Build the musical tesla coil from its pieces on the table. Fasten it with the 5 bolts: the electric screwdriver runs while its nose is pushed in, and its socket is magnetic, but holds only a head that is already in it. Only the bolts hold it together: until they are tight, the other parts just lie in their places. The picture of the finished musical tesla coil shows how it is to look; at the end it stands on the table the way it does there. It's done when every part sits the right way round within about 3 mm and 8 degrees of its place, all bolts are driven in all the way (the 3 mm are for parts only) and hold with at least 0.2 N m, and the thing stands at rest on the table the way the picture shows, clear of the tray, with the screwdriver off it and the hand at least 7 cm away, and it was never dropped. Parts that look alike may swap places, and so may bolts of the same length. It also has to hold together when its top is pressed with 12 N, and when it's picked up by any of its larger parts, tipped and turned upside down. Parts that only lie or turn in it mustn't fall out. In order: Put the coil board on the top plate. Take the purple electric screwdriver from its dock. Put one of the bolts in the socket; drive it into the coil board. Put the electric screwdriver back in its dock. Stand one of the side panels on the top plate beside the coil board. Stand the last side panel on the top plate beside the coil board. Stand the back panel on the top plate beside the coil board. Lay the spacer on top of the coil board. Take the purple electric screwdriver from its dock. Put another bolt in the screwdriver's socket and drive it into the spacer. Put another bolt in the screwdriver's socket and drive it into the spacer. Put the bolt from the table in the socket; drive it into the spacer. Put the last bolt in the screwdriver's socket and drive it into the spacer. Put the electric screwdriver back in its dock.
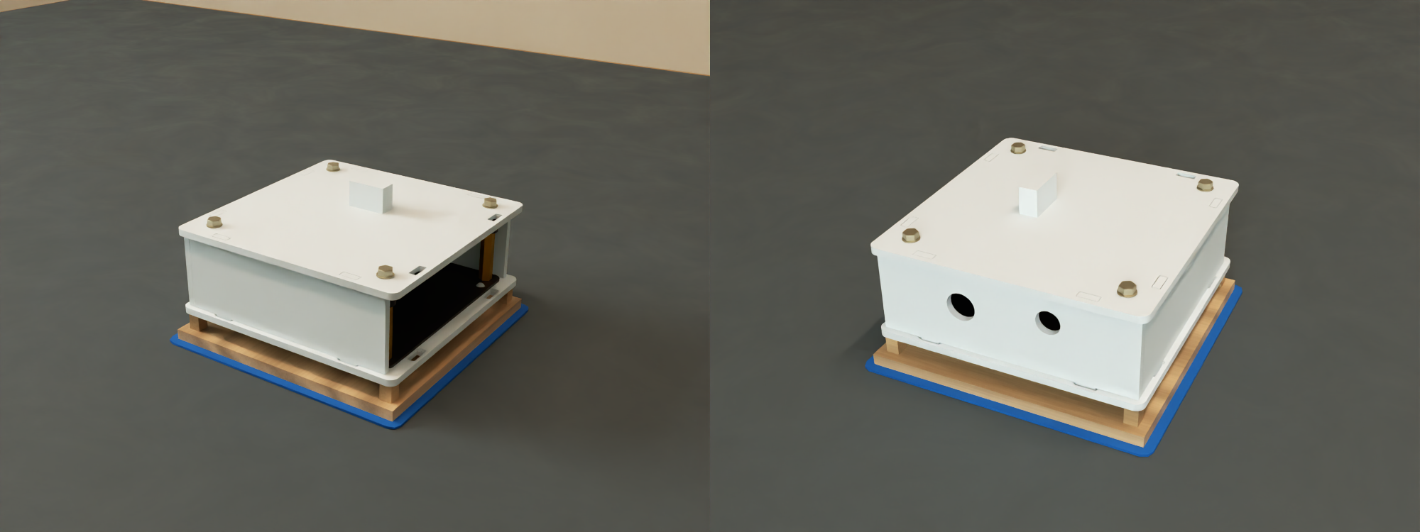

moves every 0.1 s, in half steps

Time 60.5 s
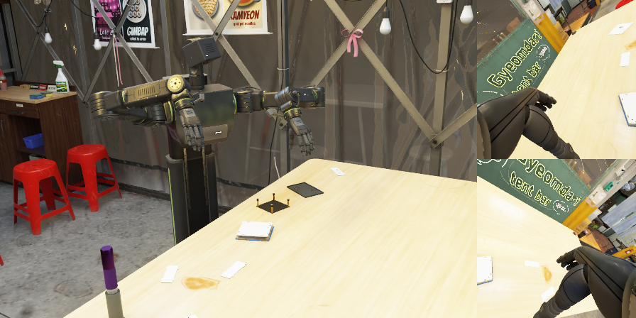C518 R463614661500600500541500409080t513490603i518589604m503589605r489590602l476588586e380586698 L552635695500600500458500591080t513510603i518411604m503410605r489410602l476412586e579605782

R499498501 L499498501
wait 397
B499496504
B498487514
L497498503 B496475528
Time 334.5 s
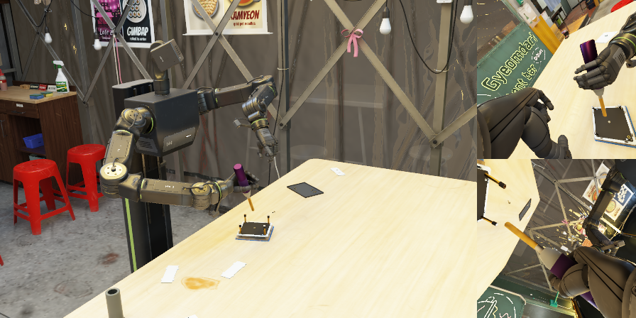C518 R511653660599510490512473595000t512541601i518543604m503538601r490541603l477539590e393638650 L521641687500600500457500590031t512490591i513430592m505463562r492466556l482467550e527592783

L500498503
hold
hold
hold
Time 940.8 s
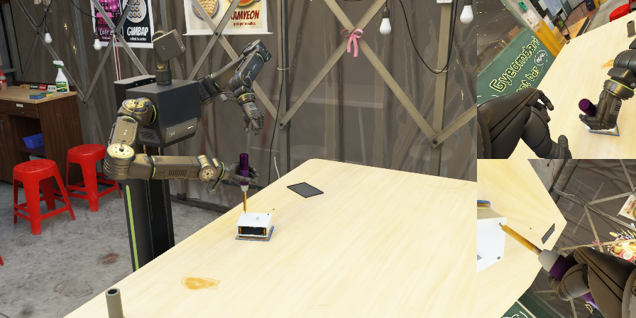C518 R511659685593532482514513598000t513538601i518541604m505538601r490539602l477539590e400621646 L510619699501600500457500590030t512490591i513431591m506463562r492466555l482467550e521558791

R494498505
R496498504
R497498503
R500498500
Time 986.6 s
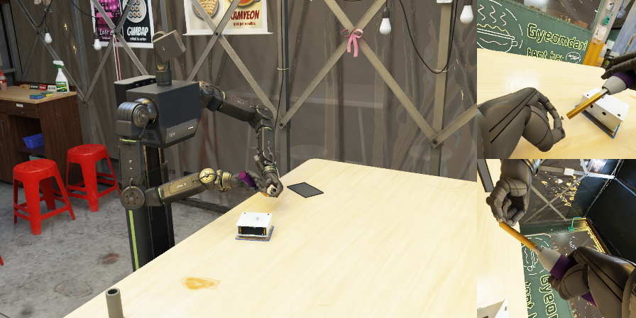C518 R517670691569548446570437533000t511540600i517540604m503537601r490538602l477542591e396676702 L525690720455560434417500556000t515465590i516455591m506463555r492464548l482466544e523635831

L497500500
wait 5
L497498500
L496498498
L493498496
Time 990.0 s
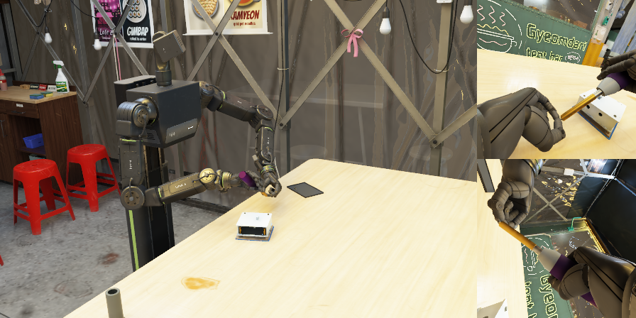C518 R517670691569548446570437533000t511540600i517540604m503537601r490538602l477542591e396676702 L523689718455560434417500556000t515466590i516455591m506463555r492464548l482466544e524635829

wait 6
Rl499500500
hold
hold
R496498498l501499500
R493494496
R492490491 Li501503498
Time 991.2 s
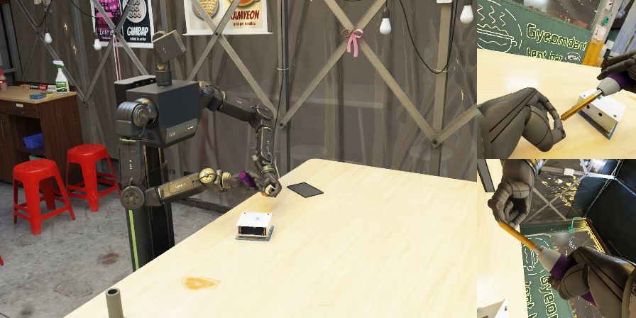C518 R516670690569548446570437533000t511540600i517540604m503537601r490538602l477542591e396676702 L523689718455560434417500556000t516466591i516456591m506463555r492464548l482466544e524635829

R488484487
R485480481
R484476480 L497500500t499496498i500502499
R486478483
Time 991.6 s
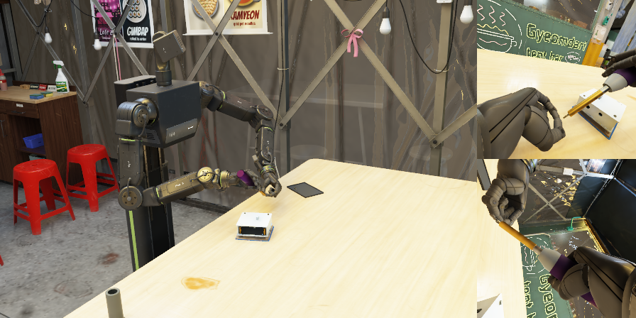C518 R515668688569548446570437533000t511540600i517540604m503537601r490538602l477541591e395675698 L523689718455560434417500556000t515465590i516456590m506463555r492464548l482466544e524635829

R498500504 L497498500t500497498
Li500503499
hold
hold
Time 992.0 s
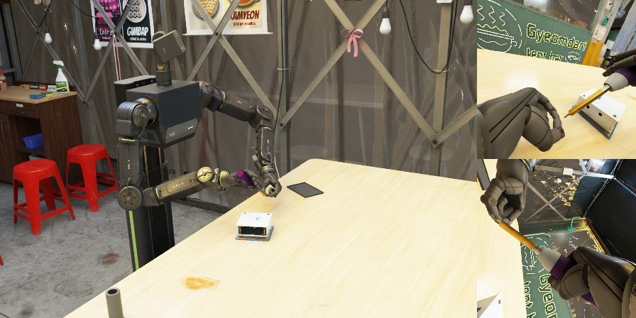C518 R515668688569548446570437533000t511540600i517540604m503537601r490538602l477541591e395675699 L523689718455560434417500556000t515465590i516456591m506463555r492464548l482466544e524635829

hold
hold
R497496497
R497494497
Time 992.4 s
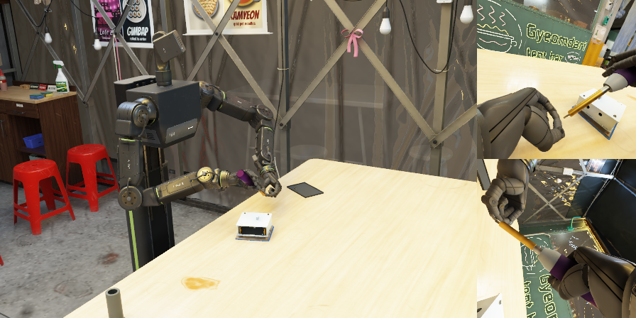C518 R515668688569548446570437533000t511540600i517540604m503537601r490538602l477541591e395675699 L523689718455560434417500556000t515465590i516457591m506463555r492464548l482466544e524635829

R495492494
R493490493
R492488491
R492488491
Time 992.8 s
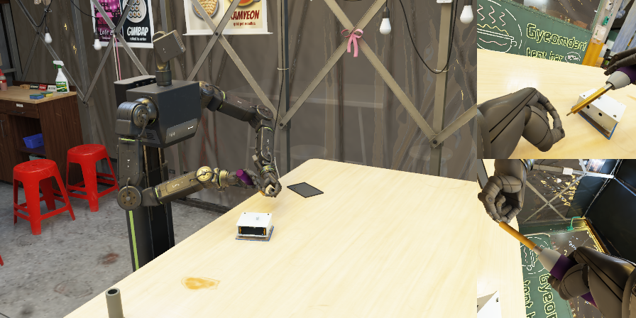C518 R514667687569548446570437533000t511540600i517540604m503537601r490538602l477541591e395674698 L523689718455560434417500556000t515465590i516457591m506463555r492464548l482466544e524635829

R493490493
R496492496
R497494497
hold
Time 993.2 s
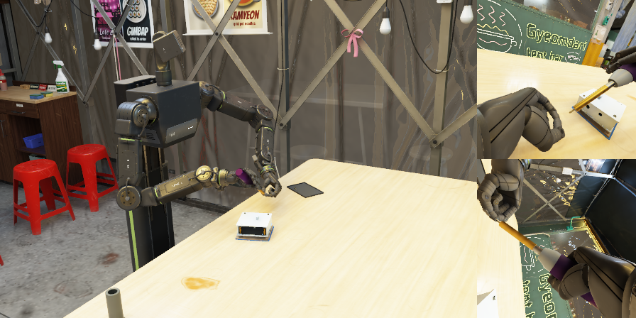C518 R514666686569548446570437533000t511540600i517540604m503537601r490538602l477541591e394674696 L523689718455560434417500556000t515465590i516457591m506463555r492464548l482466544e524635829

hold
hold
hold
hold
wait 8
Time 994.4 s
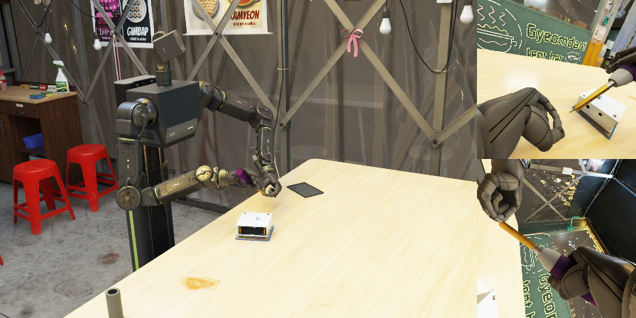C518 R514666686569548446570437533000t511540600i517540604m503537601r490538602l477541591e394674696 L523689718455560434417500556000t515465590i516457591m506463555r492464548l482466544e524635829

hold
hold
hold
hold
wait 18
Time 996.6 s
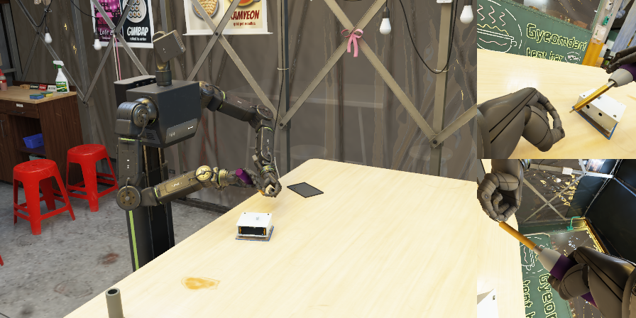C518 R514666686569548446570437533000t511540600i517540604m503537601r490538602l477541591e394674696 L523689718455560434417500556000t515465590i516457591m506463555r492464548l482466544e524635829

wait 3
Rl501499500
R494494497496498501500 L497488494503502497500t500503501i500497501m500500501r500501501l500500501
R495492491490494504500 L493476487504504493500t498514503i498485502m500501504l501502502
R491484481481490506500 L488452473510508488500t497523501i497477501r500502505l501501505
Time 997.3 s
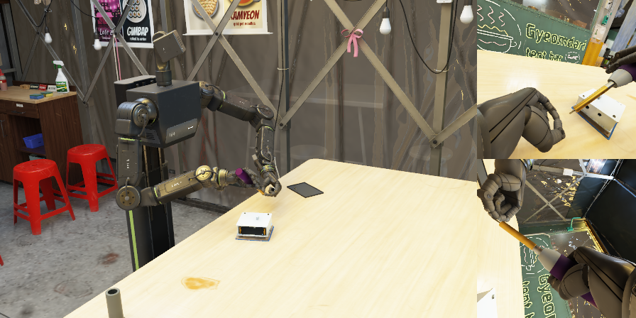C518 R514665686569548445570438535000t511540600i517540604m503537601r490538602l477541591e394673694 L523688717455561434418500557000t515468591i516453592m506463556r492465549l482466545e525634828

R488480470473484509500 L482432460516514482500t497522501i497478500m500501506r500501503l500501503
R486472461466480513500 L478412450522518474500t498513499m500500505r500500503l500500502
R484468457461476514500 L475400444525520471500t500506499r500500502l500500501e551372414
R483466456457474516500l500499500 L472392441528520468500t500502499
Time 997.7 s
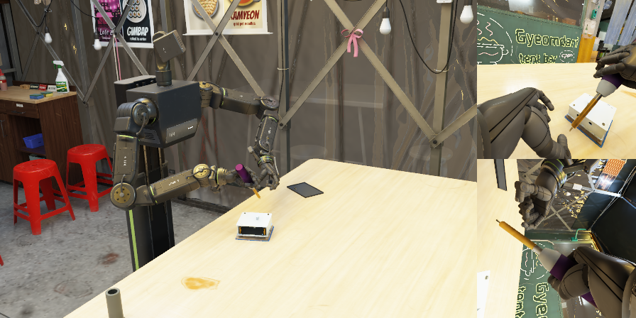C518 R512662680572542444569449551000t511540600i517540604m503537601r490538602l478541591e392665679 L520676710458571444423504563029t512489591i513431592m506464562r492466553l482467548e532620819

R482466454457474516500 L472388441528522468500r500500502l500500501
R482466454457474516500 L471388440529522467500t501501500l500500502
R483466456458476517500 L471390440528522468500e494340391
R483468456458476517500 L470390438528522468500r500500501
